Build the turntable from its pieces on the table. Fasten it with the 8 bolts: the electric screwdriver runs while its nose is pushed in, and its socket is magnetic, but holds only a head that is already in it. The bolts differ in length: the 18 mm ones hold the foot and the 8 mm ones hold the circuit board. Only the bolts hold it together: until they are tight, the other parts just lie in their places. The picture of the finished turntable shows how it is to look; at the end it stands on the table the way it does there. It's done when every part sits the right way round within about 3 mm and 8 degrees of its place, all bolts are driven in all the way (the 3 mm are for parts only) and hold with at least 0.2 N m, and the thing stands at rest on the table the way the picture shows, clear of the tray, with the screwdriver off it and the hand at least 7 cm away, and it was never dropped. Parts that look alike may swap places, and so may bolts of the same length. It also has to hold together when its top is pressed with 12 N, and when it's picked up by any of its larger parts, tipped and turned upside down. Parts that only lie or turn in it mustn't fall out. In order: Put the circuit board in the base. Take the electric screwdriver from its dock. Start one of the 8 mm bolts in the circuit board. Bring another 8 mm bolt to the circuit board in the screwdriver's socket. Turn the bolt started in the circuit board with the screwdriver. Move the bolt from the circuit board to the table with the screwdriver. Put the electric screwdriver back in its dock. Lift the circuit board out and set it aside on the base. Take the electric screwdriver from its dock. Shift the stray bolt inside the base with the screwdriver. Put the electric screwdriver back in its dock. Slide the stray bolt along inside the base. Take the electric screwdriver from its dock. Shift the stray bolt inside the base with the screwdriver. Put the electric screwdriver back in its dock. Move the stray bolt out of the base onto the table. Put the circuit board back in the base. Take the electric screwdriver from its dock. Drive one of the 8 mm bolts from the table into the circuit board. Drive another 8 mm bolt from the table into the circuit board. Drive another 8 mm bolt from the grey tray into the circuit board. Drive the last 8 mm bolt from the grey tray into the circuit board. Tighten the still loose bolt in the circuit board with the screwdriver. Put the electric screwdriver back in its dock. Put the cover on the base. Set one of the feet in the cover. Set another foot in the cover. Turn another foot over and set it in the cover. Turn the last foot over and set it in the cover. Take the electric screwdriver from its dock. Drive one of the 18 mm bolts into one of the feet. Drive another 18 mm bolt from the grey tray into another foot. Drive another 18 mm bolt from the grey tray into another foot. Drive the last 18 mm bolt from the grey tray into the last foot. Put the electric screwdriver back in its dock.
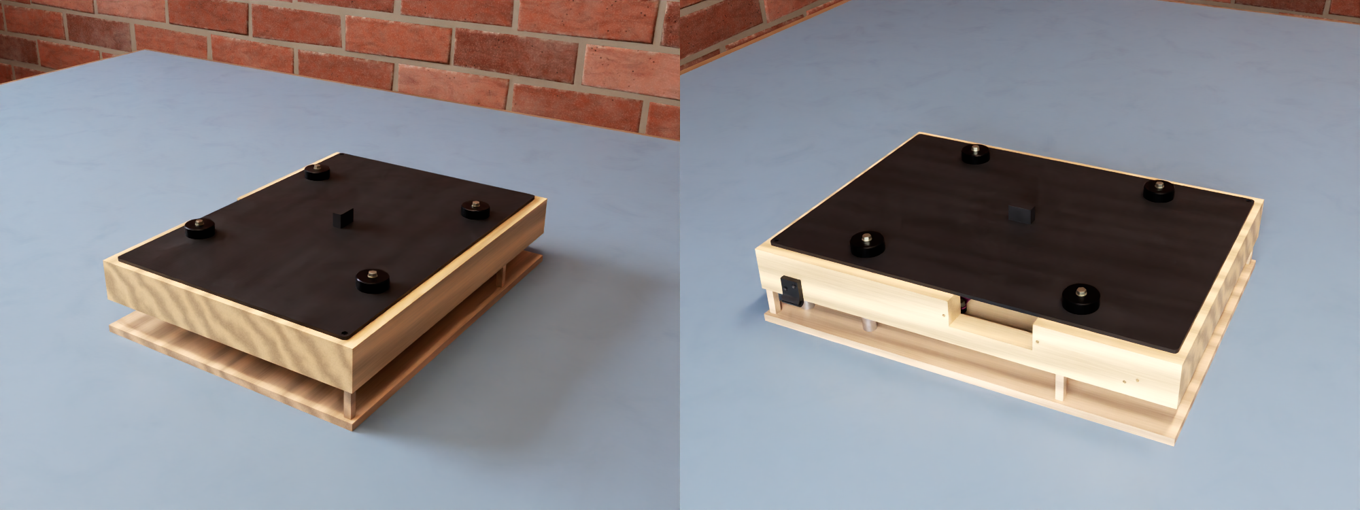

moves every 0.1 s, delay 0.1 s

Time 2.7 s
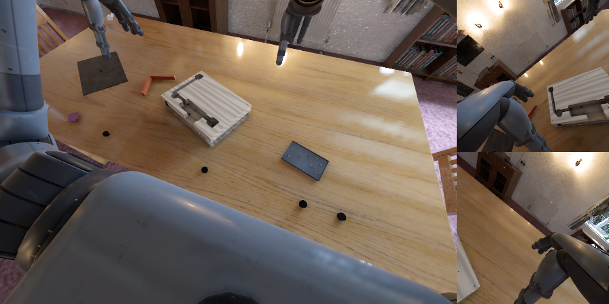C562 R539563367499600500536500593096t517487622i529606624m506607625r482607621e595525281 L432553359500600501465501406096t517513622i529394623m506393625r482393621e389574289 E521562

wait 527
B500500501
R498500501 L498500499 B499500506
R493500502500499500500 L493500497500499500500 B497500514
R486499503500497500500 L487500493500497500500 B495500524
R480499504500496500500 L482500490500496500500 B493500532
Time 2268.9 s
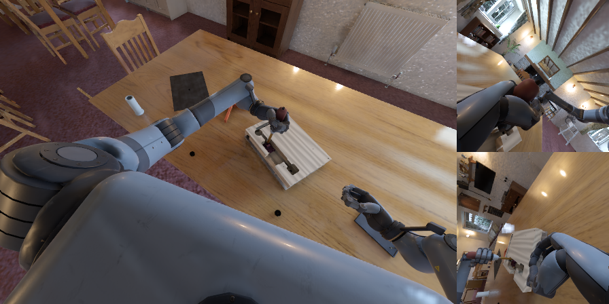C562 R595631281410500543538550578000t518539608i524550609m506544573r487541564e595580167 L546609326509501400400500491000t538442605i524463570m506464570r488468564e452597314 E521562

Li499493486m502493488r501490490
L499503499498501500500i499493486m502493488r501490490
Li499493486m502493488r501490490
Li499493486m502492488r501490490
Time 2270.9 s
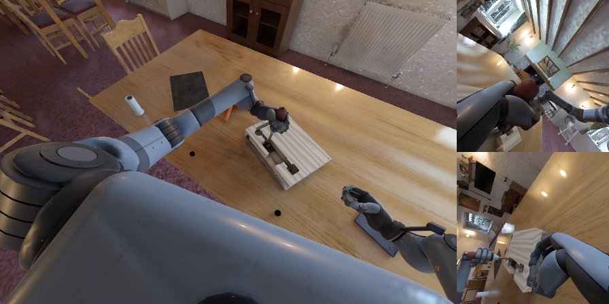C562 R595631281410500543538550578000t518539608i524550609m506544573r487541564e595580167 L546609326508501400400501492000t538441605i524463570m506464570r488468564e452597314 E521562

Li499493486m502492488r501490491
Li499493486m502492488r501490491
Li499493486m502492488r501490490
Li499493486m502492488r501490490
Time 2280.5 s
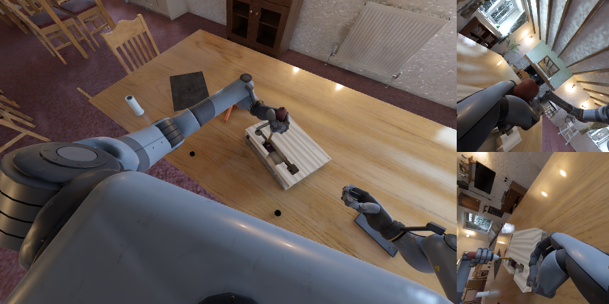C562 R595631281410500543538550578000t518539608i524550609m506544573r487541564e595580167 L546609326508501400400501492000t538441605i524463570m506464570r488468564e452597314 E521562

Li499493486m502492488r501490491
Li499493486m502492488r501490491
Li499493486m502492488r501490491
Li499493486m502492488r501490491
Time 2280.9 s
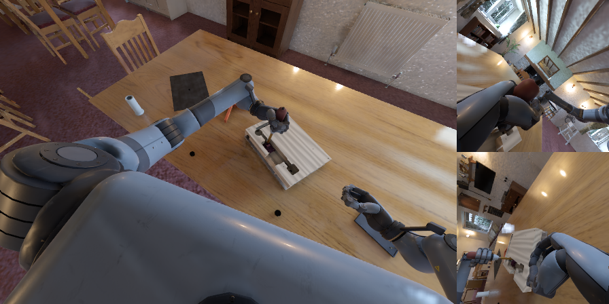C562 R595631281410500543538550578000t518539608i524550609m506544573r487541564e595580167 L546609326508501400400501492000t538441605i524463570m506464570r488468564e452597314 E521562

Li499493486m502492488r501490491
Li499493486m502492488r501490491
Li499493486m502492488r501490491
Rt499499500i500502500r500499501 L500502500i499493486m502492488r501490491
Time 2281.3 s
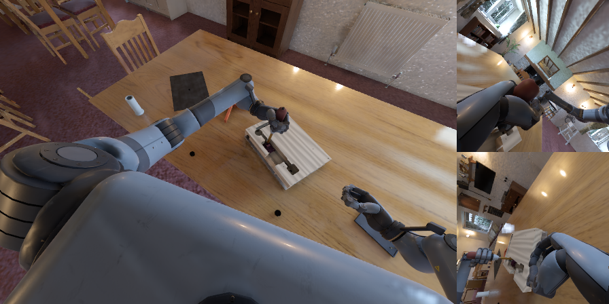C562 R595631281410500543538550578000t518539608i524550609m506544573r487541564e595580167 L546609326508501400400501492000t538441605i524463570m506464570r488468564e452597314 E521562

Rt500496500i501506500m500500501r500499502 L500500501i499493486m502492488r501490491
Rt500493500i501509500m500500502 L500497502i499493486m502492488r501490490
Rt500494500i501508500 L499493502i499493486m502492488r501490490
L499487501i499493486m502492488r501490490
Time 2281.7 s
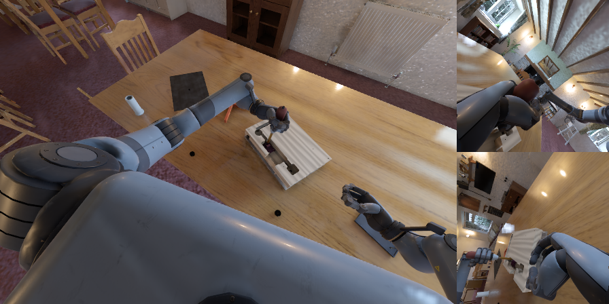C562 R595631280410500543538550578001t517534608i525558609m506544575r487540566e594580167 L546608327508500400400500492000t538441605i524463570m506464570r488468564e452596313 E521562

L499480500i499493486m502492488r501490490
R503500497499500498500 L499474499i499493486m502492488r501490491
R509502494498500494500 L500468499i499493486m502492488r501490491
R519505488496499489500 L501466500i499493486m502492489r501490491
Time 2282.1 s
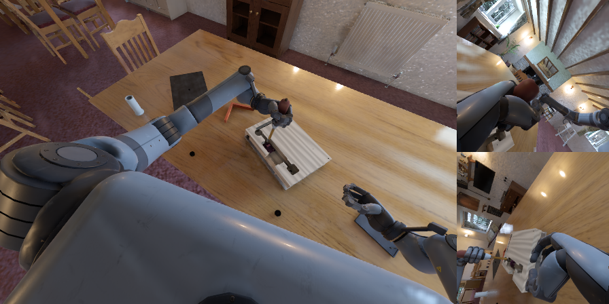C562 R597631279410505543540550577003t517533608i525560609m506544575r487540566e595579166 L546597327508499400400500492000t538441605i524463570m506464570r488468564e449595315 E521562

R528507483494498484500 L501466500i499493486m502492488r501490491
R534507479493498480500 L501473500i499493486m502492488r501490490
R537507478493497478500e510475496 L500481500i499493486m502492488r501490490
R538508477493497477500 L500489500i499493486m502492488r501490490e498495504
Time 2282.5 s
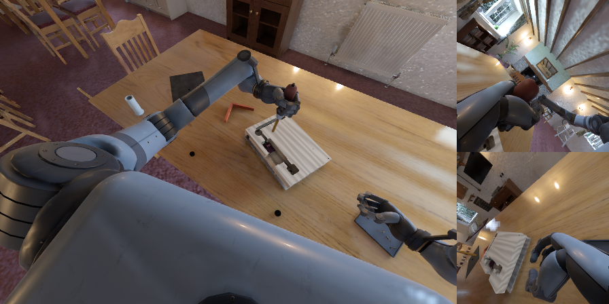C562 R612636270414534538551544574003t517533608i525560609m506544575r487540566e599569164 L546585327508499400400500492000t538441605i524463570m506464570r488468564e448593317 E521562

R538509477493498477500 Li499493486m502492489r501490491
R536510478493498477500 Li499493486m502492489r501490491
R535511479493497477500 L499500500i499493486m502492489r501490491
R535510479493497476500e505480499 Li499493486m502492488r501490490
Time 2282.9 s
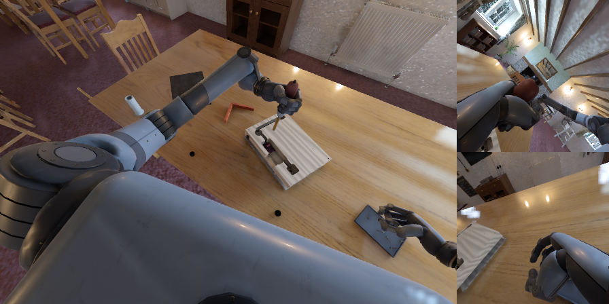C562 R629642260431566530562532572003t517533608i525560609m506544575r487540566e601561163 L546584327508499400400500492000t538441605i524463570m506464570r488468564e448592317 E521562

R534509478493498476500e500485497 Li499493486m502492488r501490490
R533509477494498476500e490501492 Li499493486m502492488r501490490
R533510475495497477500e483517489 Li499493486m502492488r501490491
R531511477495497478500e483522491 Li499493486m502492489r501490491
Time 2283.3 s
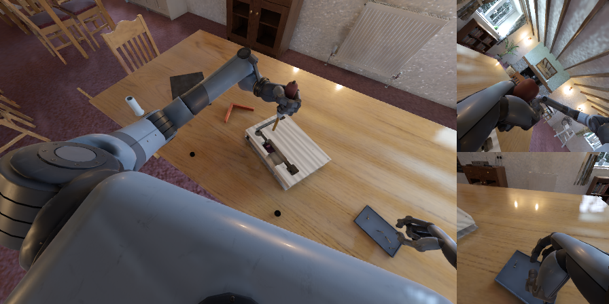C562 R643647251454586521567518572003t517533608i525560609m506544575r487540566e600559161 L546585327508499400400500492000t538441605i524463570m506464570r488468564e448592317 E521562

R528512480495498480500 Li499493486m502492489r501490491
R521510486497499485500 Li499493486m502492488r501490491
R513507491498500491500 Li499493486m502492488r501490490
R506504496499500495500 Li499493486m502492488r501490490
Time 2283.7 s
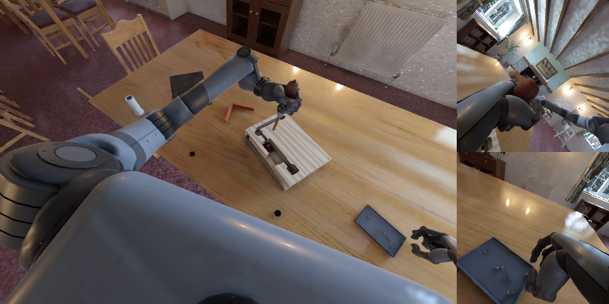C562 R656651243479597514568504574003t517532608i525560609m506544575r487540566e594565159 L546584327508499400400500492000t538441605i524463570m506464570r488468564e448592317 E521562

Li499493486m502492488r501490490
Li499493486m502492489r501490491
Li499493486m502492489r501490491
Li499493486m502492488r501490491
Li499493486m502492488r501490490
Li499493486m502492488r501490490
Li499493486m502492489r501490491
Li499493487m502492489r501490491
Li499493487m502492488r501490491
Li499493486m502492488r501490490
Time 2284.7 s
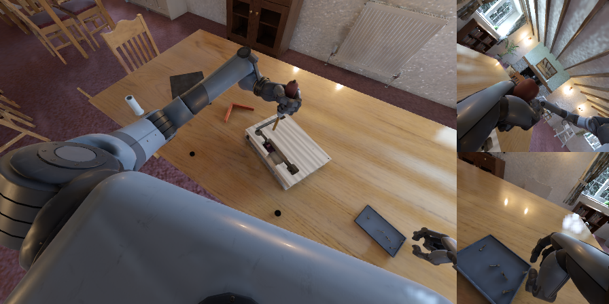C562 R656652242481597514568503574003t517532608i525560609m506544575r487540566e594565159 L546584327508499400400500492000t538441605i524463570m506464570r488468564e448592317 E521562

R500499499 Li499493486m502492488r501490490
Li499493486m502492488r501490490
Li499493487m502492489r501490491
Li499493487m502492489r501490491
Li499493487m502492488r501490491
Li499493486m502492488r501490490
Li499493486m502492488r501490490
Li499493486m502492488r501490490
Li499493487m502492489r501490491
Li499492487m502492489r501490491
Li499493487m502492488r501490491
Li499493486m502492488r501490491
Li499493486m502492488r501490490
Li499493486m502492488r501490490
Li499493487m502492488r501490490
Li499492487m502492489r501490491
Li499493487m502492489r501490491
Li499493486m502492488r501490491
Li499493486m502492488r501490490
Li499493486m502492488r501490490
Li499493487m502492488r501490491
Li499492487m502492489r501490491
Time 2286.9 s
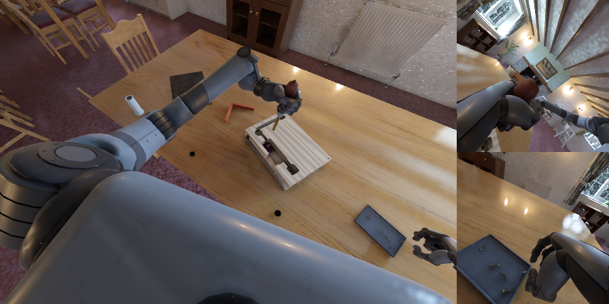C562 R656652242481597514568503574003t517532608i525560609m506544575r487540566e594565159 L546584327508499400400500492000t538441605i524463570m506464570r488468564e448592317 E521562

Li499493487m502492489r501490491
Li499493486m502492488r501490490
Li499493486m502492488r501490490
Li499493487m502492488r501490490
Li499492487m502492488r501490491
Li499493487m502492488r501490491
Li499493487m502492488r501490491
Li499493486m502492488r501490491
Li499493486m502492488r501490490
Li499493487m502492488r501490490
Li499493487m502492488r501490490
Li499493487m502492489r501490491
Li499493486m502492489r501490491
Li499493486m502492488r501490491
Li499493487m502492488r501490490
Li499493487m502492488r501490490
Li499493487m502492488r501490491
Li499493487m502492489r501490491
Li499493486m502492489r501490491
Li499493486m502492488r501490490
Li499493487m502492488r501490490
Li499492487m502492488r501490490
Li499493487m502492488r501490491
Li499493487m502492489r501490491
Li499493486m502492489r501490491
Rt500501500i500499500 Li499493486m502492488r501490491
R499502500500498500500 Li499493486m502492488r501490490
R499505501500496500500 Li499493487m502492488r501490490
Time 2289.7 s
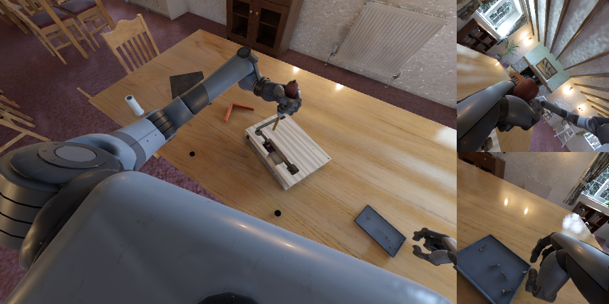C562 R656652242480597514567503574003t517533608i525560609m506544575r487540566e594565159 L546584327508499400400500492000t538441605i524463570m506464570r488468564e448592317 E521562

R500509501500493500500t500501500i500499500 Li499492487m502492488r501490490
R500514501500490500500 Li499492487m502492488r501490491
R501514502500491500500 Li499493487m502492489r501490491
R501512502500494500500 Li499493486m502492489r501490491
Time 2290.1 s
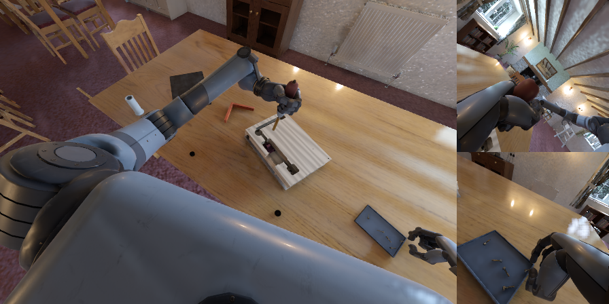C562 R656657243479597512558503581001t517534608i525559609m506544575r487540566e598566162 L546584327508499400400500492000t538441605i524463570m506464570r488468564e448592317 E521562

R500509500500497500500 Li499493486m502492488r501490490
R499506499 Li499493486m502492488r501490490
R499503500 Li499493487m502492488r501490490
Li499492487m502492488r501490491
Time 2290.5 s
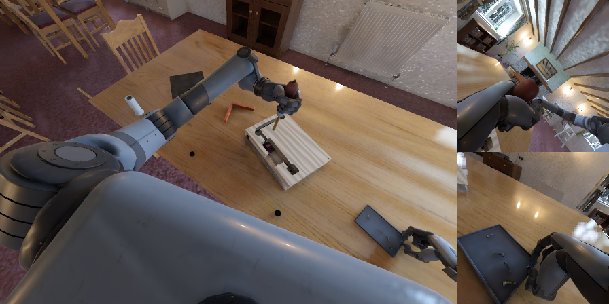C562 R656660243478597511555503584001t517534607i525559609m506544575r487540566e598568164 L546584327508499400400500492000t538441605i524463570m506464570r488468564e448592317 E521562

R500501500 Li499492487m502492489r501490491
Li499493487m502492489r501490491
Li499493486m502492488r501490491
Li499493486m502492488r501490490
Li499493486m502492488r501490490
Li499493487m502492488r501490490
Li499493487m502492488r501490491
Li499493487m502492488r501490491
Li499493486m502492488r501490491
Li499493486m502492488r501490491
Li499493486m502492488r501490491
Rt499499501 Li499493487m502492489r501490490
Li499492487m502492489r501490490
Li499493487m502492488r501490490
Li499493486m502492488r501490491
Li499493486m502492488r501490491
Li499493487m502492489r501490491
Rt500500501 Li499492487m502492489r501490491
Li499493487m502492488r501490490
Li499493486m502492488r501490490
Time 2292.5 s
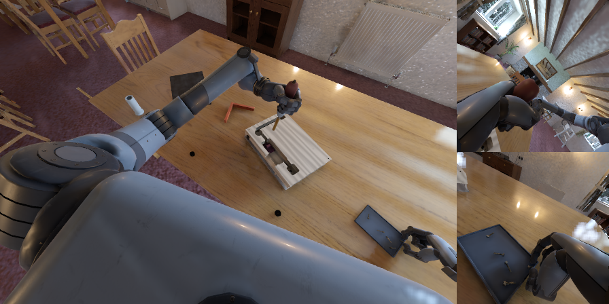C562 R656660243478597511555503584001t517534608i525559609m506544575r487540566e599568164 L546584327508499400400500492000t538441605i524463570m506464570r488468564e448592317 E521562

Li499493486m502492488r501490490
Li499493487m502492488r501490491
Li499492487m502492489r501490491
Li499492487m502492489r501490491
Li499493486m502492488r501490490
Li499493486m502492488r501490490
Li499493486m502492488r501490490
Li499493487m502492488r501490491
Rt500499501 Li499492487m502492489r501490491
Li499492487m502492489r501490491
Li499493486m502492488r501490491
Li499493486m502492488r501490490
Li499493486m502492488r501490490
Li499493487m502492488r501490490
Li499492487m502492489r501490491
Li499492487m502492489r501490491
Li499493487m502492488r501490491
Li499493486m502492488r501490491
Li499493486m502492488r501490490
Li499493486m502492488r501490490
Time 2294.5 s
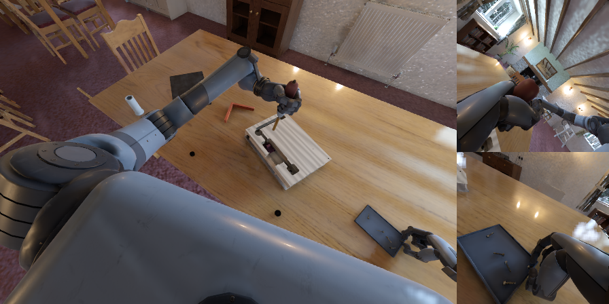C562 R656660243478597511555503584001t517534608i525559609m506544575r487540566e599568164 L546584327508499400400500492000t538441605i524463570m506464570r488468564e448592317 E521562

Li499493487m502492488r501490490
Li499492487m502492489r501490491
Rt499499501 Li499492487m502492489r501490491
Li499493487m502492489r501490491
Li499493486m502492488r501490491
